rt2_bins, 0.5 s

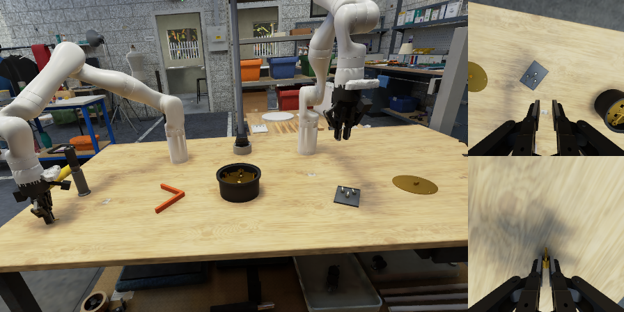R 532 -681 31, 0 0 -100, 92 40 0, 9. L 491 304 249, 1 0 -100, 16 -99 0, 20. Camera 1205 -25 501, -92 -2 -40, 1 100 -7

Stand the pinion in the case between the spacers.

0 128 128 124 128 128 128 255 128 128 128 128 128 128 196
